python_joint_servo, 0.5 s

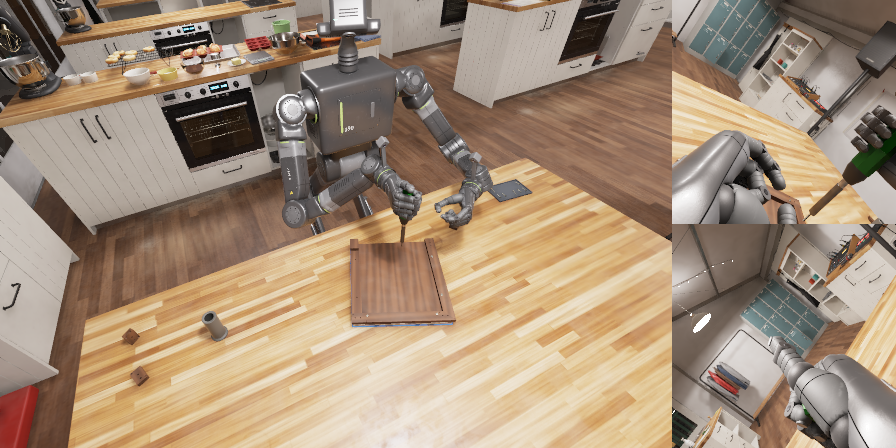R joints 33 15 -46 121 142 68 -40, 535 -37 327, 81 59 3, 59 -81 6, 0, tips 66 95 80, 22 41 72, 5 39 71, -11 36 69, -28 42 74. L joints 25 31 -26 100 100 -39 21, 482 44 199, -17 -97 -17, -98 18 -9, 6, tips 17 -32 106, 18 -62 108, 6 -44 74, -10 -40 66, -21 -39 59. Torso joints 283. Base. Camera 1011 -471 850, -68 25 -69, 41 91 -7
right.servo_j([0.578, 0.254, -0.801, 2.111, 2.486, 1.193, -0.694])
right.gripper.move(0.000)
right.move_thumb(0.066, 0.095, 0.080)
right.move_index(0.022, 0.041, 0.072)
right.move_middle(0.005, 0.039, 0.071)
right.move_ring(-0.011, 0.036, 0.069)
right.move_little(-0.028, 0.042, 0.074)
left.servo_j([0.431, 0.541, -0.455, 1.747, 1.752, -0.687, 0.361])
left.gripper.move(0.006)
left.move_thumb(0.017, -0.032, 0.106)
left.move_index(0.018, -0.062, 0.108)
left.move_middle(0.006, -0.044, 0.074)
left.move_ring(-0.010, -0.040, 0.066)
left.move_little(-0.021, -0.039, 0.059)
torso.move(0.283)
base.move(0.000, 0.000, 0.000)

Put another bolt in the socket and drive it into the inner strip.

right.servo_j([0.470, 0.409, -0.692, 2.068, 2.403, 1.154, -0.548])
right.move_thumb(0.064, 0.096, 0.079)
right.move_index(0.022, 0.042, 0.069)
right.move_middle(0.006, 0.041, 0.067)
right.move_ring(-0.011, 0.038, 0.066)
right.move_little(-0.029, 0.043, 0.072)
left.servo_j([0.685, 0.544, -0.643, 1.687, 1.523, -0.831, 0.563])
left.move_little(-0.021, -0.039, 0.060)
